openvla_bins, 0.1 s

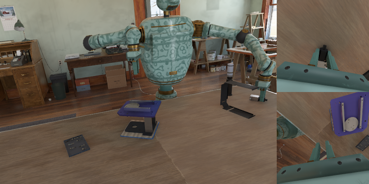R -12 -115 1105, 9 94 34, -29 35 -89, 18. L 767 42 1207, 9 94 34, -66 31 -68, 24. Base. Camera 537, -9 -94 -34

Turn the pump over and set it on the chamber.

130 128 128 128 127 124 42 128 127 127 128 128 128 1 128 128 128
